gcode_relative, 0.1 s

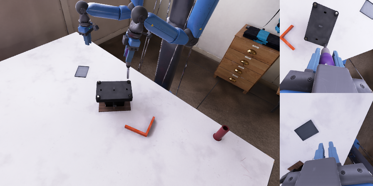R 367 -380 183, 0 0 -100, -93 -36 0, 15. L 395 8 290, 18 -11 -98, -55 -84 -1, 35. Base. Camera 935 494 835, -54 -38 -75, -65 75 9

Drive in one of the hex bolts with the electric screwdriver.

T2 G91 G1 X0.0 Y0.0 Z0.0 A0.0 B0.0 C0.0 S25.3
